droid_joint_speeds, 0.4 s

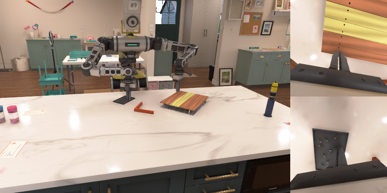R joints 55 29 -82 110 -121 91 -77, 350 -72 15, 0 0 -100, 42 91 0, 4. L joints 65 73 -83 118 -105 78 -90, 353 311 64, 0 0 -100, 69 -73 0, 6. Torso joints 386. Base. Camera 1789 -300 559, -91 22 -34, 23 97 2

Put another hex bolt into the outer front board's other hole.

[0.00, 0.00, 0.00, 0.00, 0.00, 0.00, 0.00, 1.00, 0.00, 0.00, 0.00, 0.00, 0.00, 0.00, 0.00, 1.00, 0.000, 0.000, 0.000, 0.000]
